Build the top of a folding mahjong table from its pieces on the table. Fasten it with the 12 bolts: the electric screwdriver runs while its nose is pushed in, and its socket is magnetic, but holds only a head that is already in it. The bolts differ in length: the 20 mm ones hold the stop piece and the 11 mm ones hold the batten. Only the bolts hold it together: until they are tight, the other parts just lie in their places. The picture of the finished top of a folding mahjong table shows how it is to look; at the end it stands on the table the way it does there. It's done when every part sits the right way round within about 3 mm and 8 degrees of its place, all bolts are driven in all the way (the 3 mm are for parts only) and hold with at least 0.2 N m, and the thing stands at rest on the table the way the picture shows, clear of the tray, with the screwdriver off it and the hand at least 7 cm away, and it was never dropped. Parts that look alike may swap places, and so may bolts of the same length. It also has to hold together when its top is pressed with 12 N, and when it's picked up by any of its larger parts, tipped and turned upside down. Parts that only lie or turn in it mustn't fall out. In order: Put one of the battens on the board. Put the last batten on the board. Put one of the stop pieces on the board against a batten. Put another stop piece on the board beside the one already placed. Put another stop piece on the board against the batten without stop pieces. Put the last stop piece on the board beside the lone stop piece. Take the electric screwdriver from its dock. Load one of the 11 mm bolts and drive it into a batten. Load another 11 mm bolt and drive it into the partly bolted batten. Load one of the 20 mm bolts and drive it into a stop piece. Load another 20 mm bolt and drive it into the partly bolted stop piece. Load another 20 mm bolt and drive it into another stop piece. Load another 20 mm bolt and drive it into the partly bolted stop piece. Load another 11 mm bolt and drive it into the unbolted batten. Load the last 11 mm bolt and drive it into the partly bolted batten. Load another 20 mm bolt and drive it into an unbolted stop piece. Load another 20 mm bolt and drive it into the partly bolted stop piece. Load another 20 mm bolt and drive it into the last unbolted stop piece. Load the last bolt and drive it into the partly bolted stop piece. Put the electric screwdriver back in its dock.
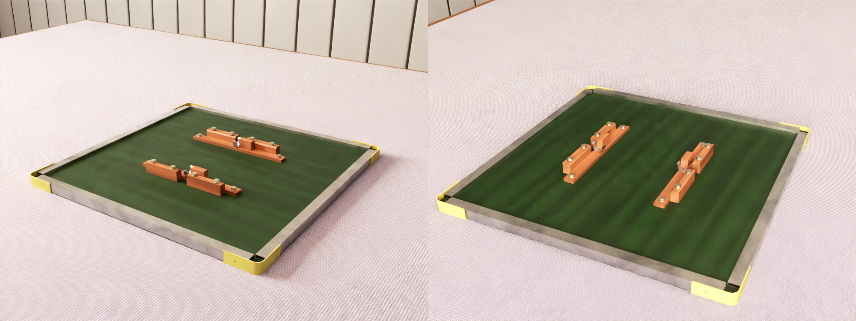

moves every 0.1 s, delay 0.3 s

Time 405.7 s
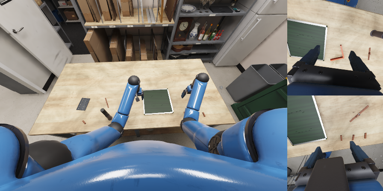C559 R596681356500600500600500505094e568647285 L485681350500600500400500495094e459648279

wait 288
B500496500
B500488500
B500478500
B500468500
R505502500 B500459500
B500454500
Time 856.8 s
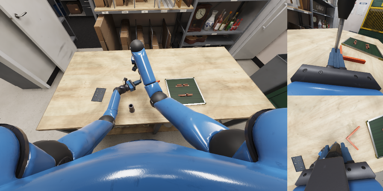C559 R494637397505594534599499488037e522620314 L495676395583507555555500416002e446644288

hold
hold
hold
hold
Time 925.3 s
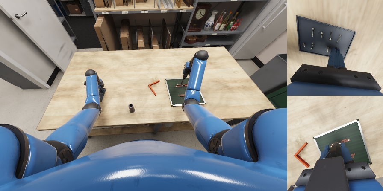C559 R592653399505594534599499488037e570632309 L402695379501600500504500600002e427631303

R500504500 L518484500510491500500
R500504499 L529484500514486497500
R500505499 L539486499515483494500
L546488498515480490500
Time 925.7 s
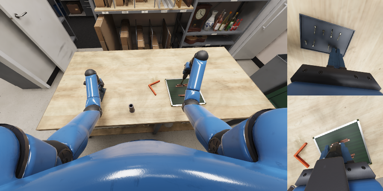C559 R592654399505594534599499488037e571632309 L404691379500600504501496600002e429634300

L549489497514478487500
L551490497512479484500
L552490497509480482500
R500504500 L551490496507481480500
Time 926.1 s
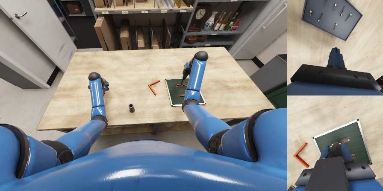C559 R592654399505594534599499488037e570632309 L418686378503597524478477595002e436645286

L551489495504482479500
R500504500 L551489494502483478500
L551490494500484477500
L551489494498484476500
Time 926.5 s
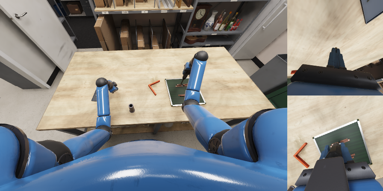C559 R592654399505594534599499488037e570632309 L443680376517588544439474575002e443651274

R500504500 L551488495496485475500
L550489494494486475500
L550491493492486475500
R500504500 L550493493489487475500
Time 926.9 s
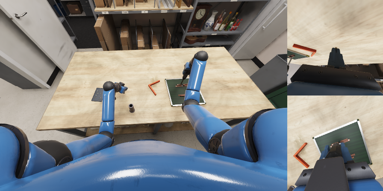C559 R592654399505594534599499488037e570632309 L466675373533579552417499555002e446653267

L548497493486488476500
L547502493484489478500
R500504500 L546507493482489479500
L544509493481489480500
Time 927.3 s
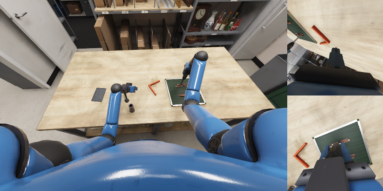C559 R592654399505594534599499488037e570632309 L488671370550570551414537534002e449653264

R500504500 L543509493479489481500
L544508493477490481500
R500504500 L544509493476490482500
L544510493475489484500
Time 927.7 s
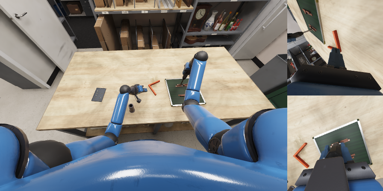C559 R592654399505594534599499488037e570632309 L507673367562564545425566509002e452653266

R500505500 L544509493474489485500
L545508493474489486500
L544509493472489487500
L544510492471489488500
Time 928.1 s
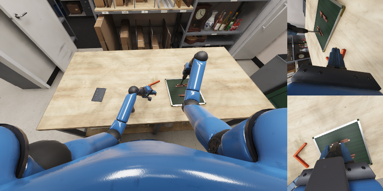C559 R592655399505594534599499488037e570632309 L529677363574559533451580466002e457651270

L543509492470488490500
L543508492469488491500
R500504500 L543508493469488493500
L541509493469488494500
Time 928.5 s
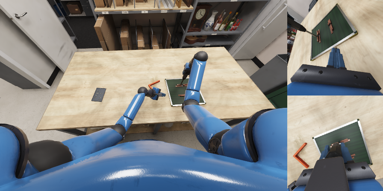C559 R592655399505594534599499488037e570632309 L549681360581555522476565428002e464648277

R500505500 L535510494473490496500
L527511496478492498500
L517510498486494500500
L507510499493497500500
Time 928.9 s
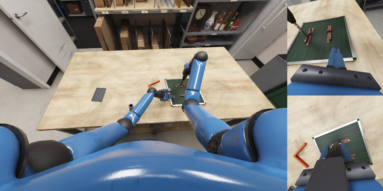C559 R592655399505594534599499488037e570632308 L566684357584553512495530405002e474641285

L502508500497499500500
L500505500
L500503500
R500504500 L500503500
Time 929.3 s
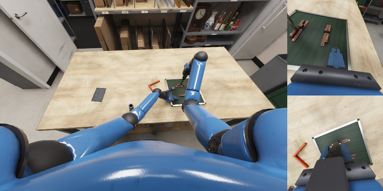C559 R592655399505594534599499488037e570632308 L576690354584553506507501400002e481635290

L500504501
R500505500 L500505500
L500506500
hold
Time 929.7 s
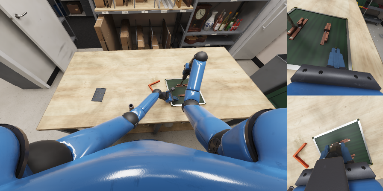C559 R592655399505594534599499488037e570632308 L577691354584553506507501400002e481635291

hold
hold
hold
hold
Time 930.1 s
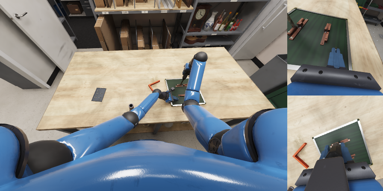C559 R592655399505594534599499488037e570633309 L577691355585553506507501400002e482634291

hold
hold
R500502501
R500499500
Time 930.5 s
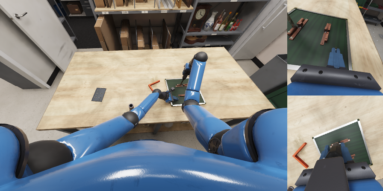C559 R592655399505594534599499488037e570633309 L577691355585553506507501400002e482635291

R500499500
hold
hold
hold
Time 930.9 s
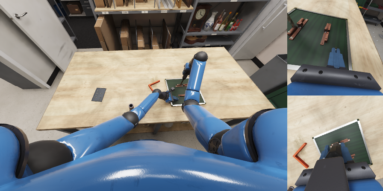C559 R592655399505594534599499488037e570633309 L577691355585553506507501400002e481635291

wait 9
R500498500
R500494500
R500488500
R497483500 L499505500
R489482500 L499502500
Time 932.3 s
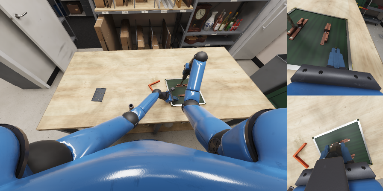C559 R592655399505594534599499488037e570633308 L577691354585553506507500400002e481635291

R477482501 L497498501501499500500
R464485500 L490491504502499498500
R455488498 L482484508502498495500
R451489498 L472482512503496493500
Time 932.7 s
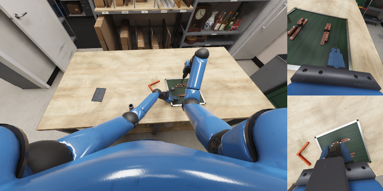C559 R589649399504594534599500488037e569631310 L576691354585553506507501400002e481635290

R451488498 L465481517504495491500
R452488498 L460482519505494490500
R452489499 L458483521505494491500
R451490500 L457483521505493491500
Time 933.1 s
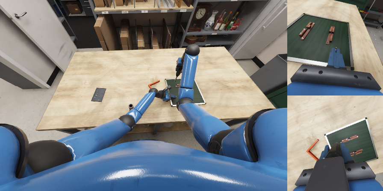C559 R571643398505594534599499488037e561631311 L569686358587548511511503401002e474640286

R451490499 L457484521504493491500
R450489498 L457487521504493492500
R450487499 L457490522504493492500
R451487499 L457494522502492493500
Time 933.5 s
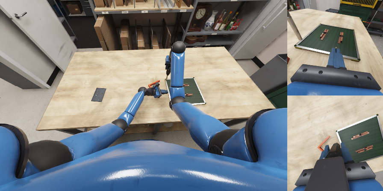C559 R549639398505594534599499488037e550630313 L550678367591534523521508403002e463645282

R452488499 L456498522501492494500
R452488499 L456500522500492493500
R453488499 L456502522499492493500
R457492499 L455503522500491494500
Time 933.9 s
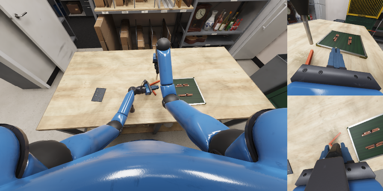C559 R527634398505594534599499488037e539626315 L531674377591521534533509406002e456647281

R462495499 L456503521500491494500
R469497499 L461503519499492495500
R476499499 L468502516499493496500
R484499500 L478501510500495497500
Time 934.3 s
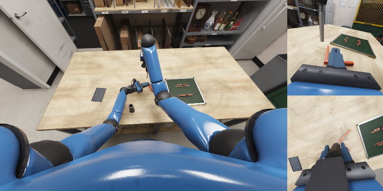C559 R507630398505594534599499488037e528621316 L511674387588512546545505411002e451646284

R491499499 L488500506
R497499499 L495499503500499500500
hold
hold
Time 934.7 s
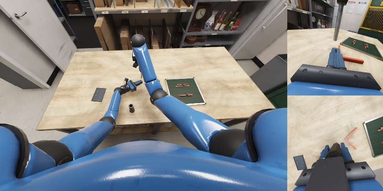C559 R495630398505594534599499488037e522617316 L496676394584507554554501416002e447645287

R500498499
hold
L500500499
hold
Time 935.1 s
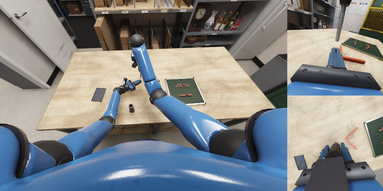C559 R494631398505594534599499488037e522617316 L495675395583507555555501417002e446644288

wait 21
R500499499
R500505498
R499510497
R499509497
R500505499
R500503499
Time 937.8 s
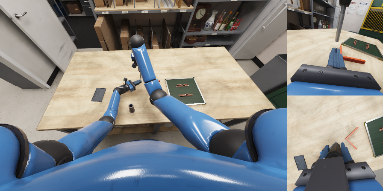C559 R494632398505594534599499488037e522618316 L495676395583507555555501417002e446644288

R500502499
R499500501
L500498499
R499499500
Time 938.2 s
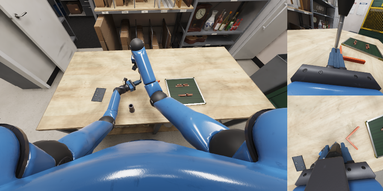C559 R494635397505594534599499488037e522620314 L495676395583507555555501417002e446644288

R498499498
R499499497
R501499497
R503499499
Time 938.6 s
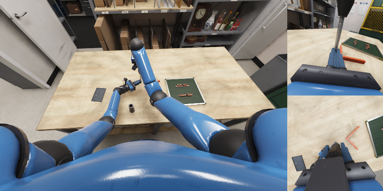C559 R494636398505594533599499488037e522619315 L495676395583507555555501417002e446645287

R503498501
R501498503
R499498502
R499500500
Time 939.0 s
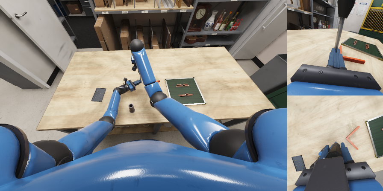C559 R494636397505594534599499488037e522620314 L495675395583507555555501417002e446645287

R499501498
R500502498
R500504499
hold
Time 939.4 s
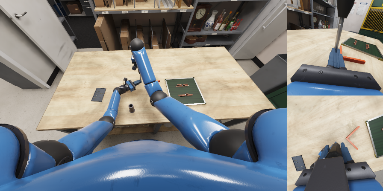C559 R494636398505594533599499488037e522619315 L495675395583507555555501417002e446644287

hold
hold
hold
hold
